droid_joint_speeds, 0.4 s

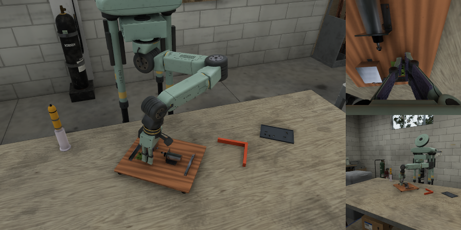R joints -47 96 92 113 78 80 -115, 662 -105 47, -6 -14 -99, 77 -64 4, 6. Torso joints 618. Base. Camera 1392 -207 779, -78 22 -58, 28 96 -1

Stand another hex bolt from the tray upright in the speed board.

[0.00, 0.03, -0.04, -0.01, -0.04, 0.03, 0.01, 0.94, 0.000, 0.000, 0.000, 0.000]
